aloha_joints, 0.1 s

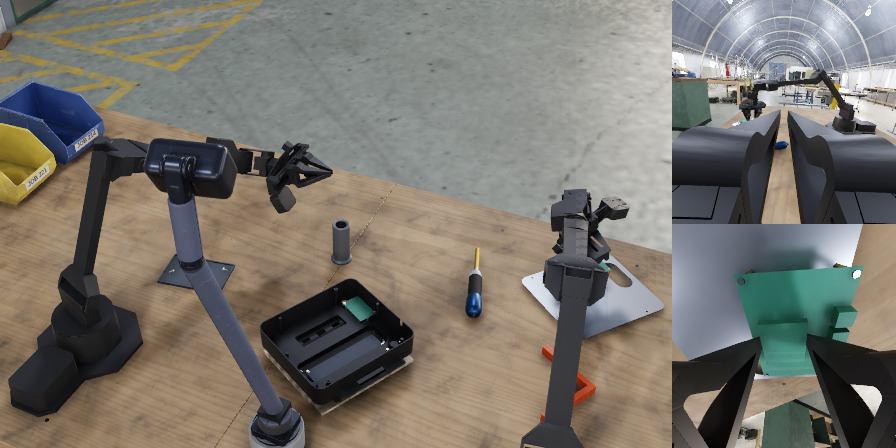R joints 11 45 53 -13 72 54, 643 -402 54, 20 -17 -96, 65 76 0, 39. L joints 20 24 95 106 76 58, 471 119 259, 0 -99 12, -100 0 1, 6. Camera -810 -521 1282, 70 34 -63, 42 -91 -2
[0.346, 0.411, 1.662, 1.848, 1.331, 1.019, 0.10, 0.187, 0.793, 0.932, -0.218, 1.258, 0.944, 0.59]

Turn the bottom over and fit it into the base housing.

[0.346, 0.411, 1.662, 1.848, 1.331, 1.019, 0.10, 0.187, 0.777, 0.959, -0.219, 1.250, 0.948, 0.43]
